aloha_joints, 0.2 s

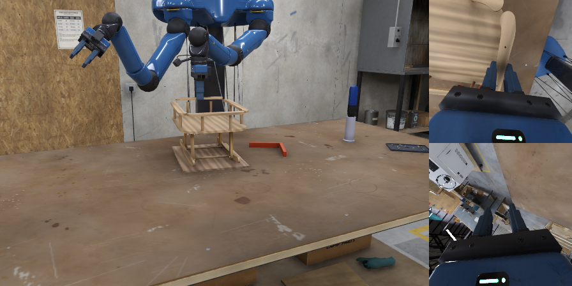R joints 40 45 100 0 -90 -52, 600 -651 353, 62 -53 -58, 5 76 -65, 38. L joints -42 65 46 1 -110 130, 568 -224 204, 0 0 -100, -100 3 0, 20. Torso joints 568. Base. Camera 1967 -540 406, -93 25 -26, 26 97 0
[-0.735, 1.129, 0.804, 0.010, -1.921, 2.275, 0.22, 0.696, 0.790, 1.743, -0.004, -1.572, -0.906, 0.40, 0.568, 0.000, 0.000, 0.000]

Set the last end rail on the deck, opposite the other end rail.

[-0.734, 1.134, 0.790, 0.010, -1.911, 2.274, 0.00, 0.696, 0.790, 1.743, -0.004, -1.572, -0.906, 0.40, 0.568, 0.000, 0.000, 0.000]
